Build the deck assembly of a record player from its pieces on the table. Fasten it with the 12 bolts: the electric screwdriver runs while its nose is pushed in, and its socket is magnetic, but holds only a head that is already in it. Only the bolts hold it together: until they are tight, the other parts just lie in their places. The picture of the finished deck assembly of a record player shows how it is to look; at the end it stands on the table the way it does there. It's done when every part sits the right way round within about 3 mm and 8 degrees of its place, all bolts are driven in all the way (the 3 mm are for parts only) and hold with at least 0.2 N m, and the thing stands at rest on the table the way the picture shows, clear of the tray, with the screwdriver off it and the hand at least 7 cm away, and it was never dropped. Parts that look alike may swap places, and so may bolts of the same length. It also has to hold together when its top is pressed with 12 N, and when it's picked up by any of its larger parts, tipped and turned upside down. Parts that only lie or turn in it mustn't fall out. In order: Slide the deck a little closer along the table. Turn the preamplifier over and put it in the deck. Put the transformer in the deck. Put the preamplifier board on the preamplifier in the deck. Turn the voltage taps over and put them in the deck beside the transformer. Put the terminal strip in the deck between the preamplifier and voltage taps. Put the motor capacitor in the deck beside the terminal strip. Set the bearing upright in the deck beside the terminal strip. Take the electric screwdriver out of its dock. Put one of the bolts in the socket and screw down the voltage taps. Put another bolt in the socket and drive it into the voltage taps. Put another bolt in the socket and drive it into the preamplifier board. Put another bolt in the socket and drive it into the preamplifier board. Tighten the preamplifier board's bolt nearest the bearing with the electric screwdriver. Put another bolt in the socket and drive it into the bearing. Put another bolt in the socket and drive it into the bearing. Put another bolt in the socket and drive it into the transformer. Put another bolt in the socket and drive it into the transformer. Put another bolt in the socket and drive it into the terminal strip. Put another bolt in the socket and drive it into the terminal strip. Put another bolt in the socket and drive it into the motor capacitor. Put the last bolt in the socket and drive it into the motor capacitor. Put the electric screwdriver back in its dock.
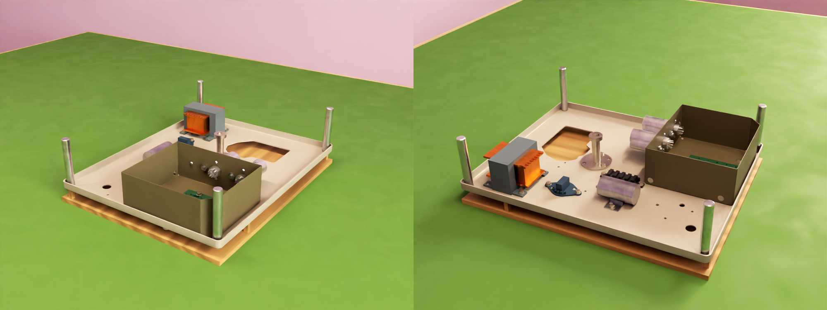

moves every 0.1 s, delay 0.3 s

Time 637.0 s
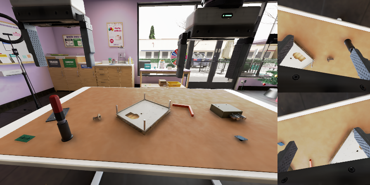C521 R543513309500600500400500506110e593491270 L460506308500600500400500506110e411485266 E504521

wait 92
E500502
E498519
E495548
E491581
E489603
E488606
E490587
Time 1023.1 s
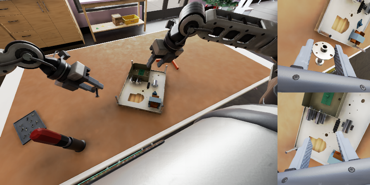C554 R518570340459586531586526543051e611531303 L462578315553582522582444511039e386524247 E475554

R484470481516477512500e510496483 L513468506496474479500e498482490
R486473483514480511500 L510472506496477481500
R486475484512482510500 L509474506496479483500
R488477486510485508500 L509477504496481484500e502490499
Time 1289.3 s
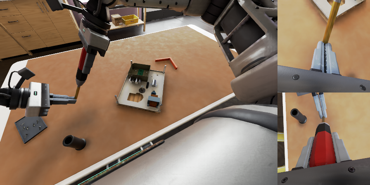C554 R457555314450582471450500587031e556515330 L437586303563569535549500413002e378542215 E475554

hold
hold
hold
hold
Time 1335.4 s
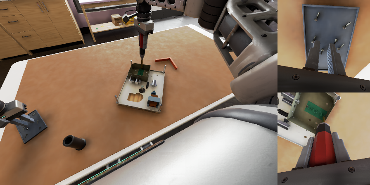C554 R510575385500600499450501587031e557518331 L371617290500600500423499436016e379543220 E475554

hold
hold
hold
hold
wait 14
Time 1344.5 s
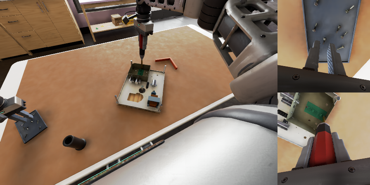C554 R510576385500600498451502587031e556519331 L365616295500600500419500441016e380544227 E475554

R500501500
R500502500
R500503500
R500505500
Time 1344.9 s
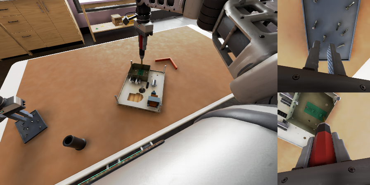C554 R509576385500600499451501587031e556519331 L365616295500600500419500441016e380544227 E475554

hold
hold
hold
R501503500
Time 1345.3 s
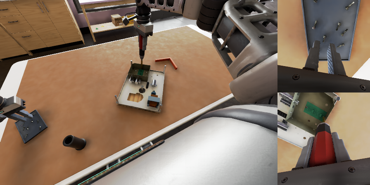C554 R509577385500600499451501587031e556519331 L365616295500600500419500441016e380544227 E475554

hold
hold
hold
hold
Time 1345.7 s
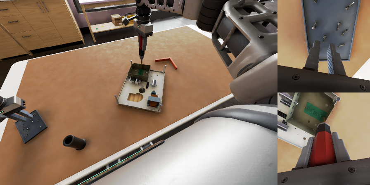C554 R509577385500600499450501587031e556519331 L365616295500600500419500441016e380544227 E475554

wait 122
R501502500
R501501500
R501500500
R501499500
hold
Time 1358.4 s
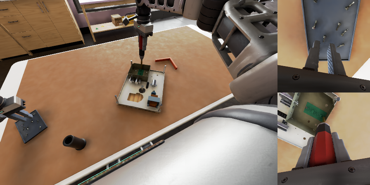C554 R509577385500600499450501587031e556519331 L365616295500600500419500441016e380544227 E475554

R500499500
hold
hold
hold
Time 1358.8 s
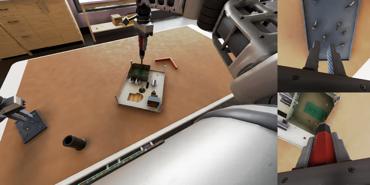C554 R510577385500600498451502587031e556519331 L365616295500600500419500441016e380544226 E475554

hold
hold
hold
hold
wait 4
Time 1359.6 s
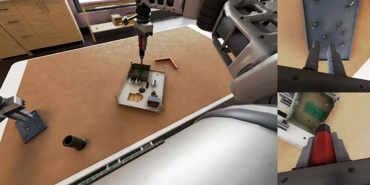C554 R509577385500600499450501587031e556519331 L365616295500600500419500441016e380544226 E475554

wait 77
R500500500
hold
R500501499
R499501499
hold
hold
R500499500
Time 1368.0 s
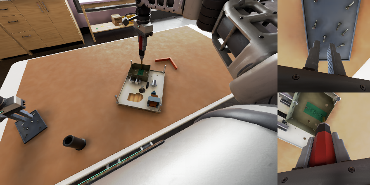C554 R509578385500600499450501587031e556520331 L365616295500600500419500441016e380544227 E475554

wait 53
R500500500 L500502500500500500495
R500504500 L500507500
R501507500 L500511500
R501507499 L501510499499501500500
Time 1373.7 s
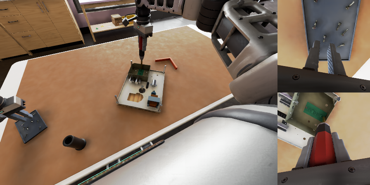C554 R509578385500600499451501587031e556520331 L365617295500600500419500441011e380544227 E475554

R501507499 L501508500
L500506500
R500506500 L500505500500500500503
L500503501
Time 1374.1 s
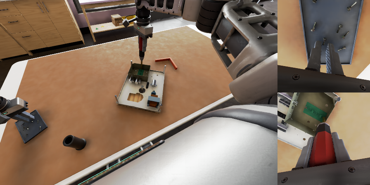C554 R509579385500600499450501587031e556520331 L366620295500600499419500441011e381546228 E475554

L501502501500500500497
hold
hold
L500502500500500500490
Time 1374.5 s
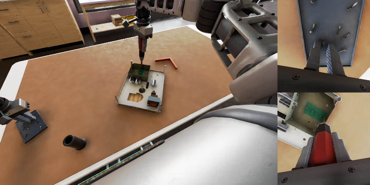C554 R509579385500600499450501587031e556520331 L365622295499600500419499441013e381546228 E475554

R501506501
hold
hold
R500506500
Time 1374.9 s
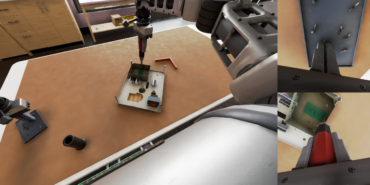C554 R509579385500600499450501587031e556520331 L366622296500600500419500441002e381546228 E475554

hold
hold
R501506501
hold
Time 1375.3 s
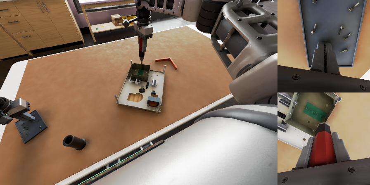C554 R509579385500600499451501587031e556520331 L366622296500600500419500441002e381546228 E475554

R500507501
hold
R500508500
hold
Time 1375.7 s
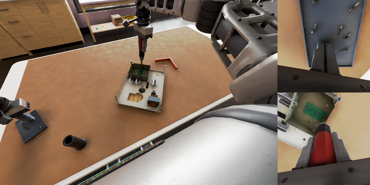C554 R509579385500600498450501587031e556521331 L366622296500600500419500441002e381546228 E475554

hold
hold
hold
hold
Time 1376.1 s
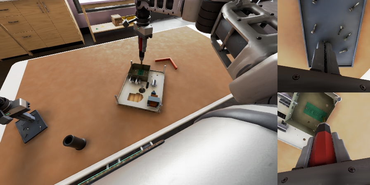C554 R509579385500600499450501587031e556521331 L366622296500600500419500441002e381546228 E475554

hold
hold
hold
R500509500
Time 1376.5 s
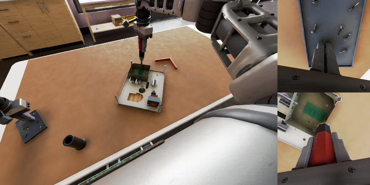C554 R509579385500600499451501587031e556521331 L366622296500600500419500441002e381546228 E475554

hold
hold
R501510501
hold
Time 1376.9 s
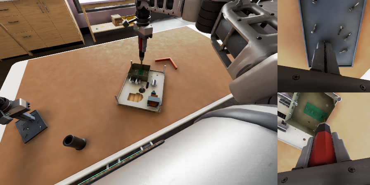C554 R509579385500600499451501587031e556521331 L366622296500600500419500441002e381546228 E475554

R500511501
hold
hold
hold
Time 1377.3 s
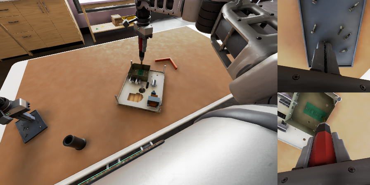C554 R509579385500600499451501587031e556521331 L366622296500600500419500441002e381546228 E475554

hold
R500511500
hold
hold
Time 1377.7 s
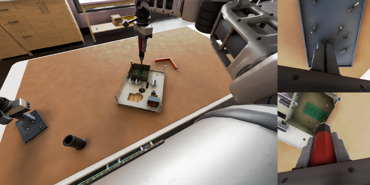C554 R509579385500600498451501587031e555521332 L365622296500600500419500441002e381546228 E475554

hold
R500512500
hold
hold
